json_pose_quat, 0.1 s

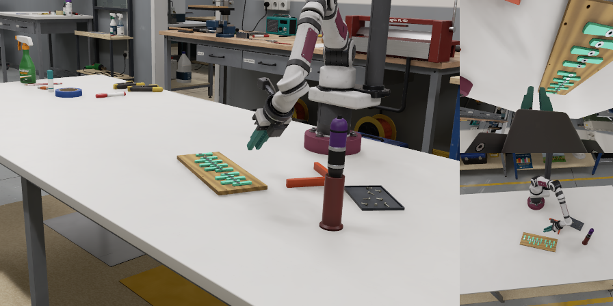R 369 40 839, -19 -66 -72, 96 -28 1, 11. Camera 1346 1030 1213, -64 -71 -27, -75 66 2
{"arm": {"position": [0.369, 0.040, 0.839], "rotation": [0.224, 0.745, 0.554, -0.296], "gripper": 0.011}}

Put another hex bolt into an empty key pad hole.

{"arm": {"position": [0.352, 0.086, 0.842], "rotation": [0.181, 0.754, 0.588, -0.230]}}
